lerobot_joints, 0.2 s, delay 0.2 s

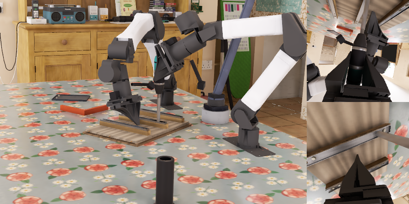R joints 43 36 78 57 74 18, 319 28 32, -10 29 -95, -43 85 31, 0. L joints 50 -33 132 23 88 0, 256 58 185, 53 -67 -52, 78 63 -2, 34. Camera 938 1542 473, -40 -89 -22, -92 40 2
{"right_j1.pos": 43.3, "right_j2.pos": 36.5, "right_j3.pos": 78.5, "right_j4.pos": 57.5, "right_j5.pos": 73.5, "right_j6.pos": 17.9, "right_grip.pos": 0, "left_j1.pos": 49.9, "left_j2.pos": -33.4, "left_j3.pos": 131.6, "left_j4.pos": 23.3, "left_j5.pos": 88.3, "left_j6.pos": 0.2, "left_grip.pos": 46}

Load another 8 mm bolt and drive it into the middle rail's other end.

{"right_j1.pos": 43.3, "right_j2.pos": 36.5, "right_j3.pos": 78.5, "right_j4.pos": 57.5, "right_j5.pos": 73.5, "right_j6.pos": 17.9, "right_grip.pos": 0, "left_j1.pos": 51.1, "left_j2.pos": -32.7, "left_j3.pos": 131.2, "left_j4.pos": 23.4, "left_j5.pos": 89.5, "left_j6.pos": 0.0, "left_grip.pos": 32}
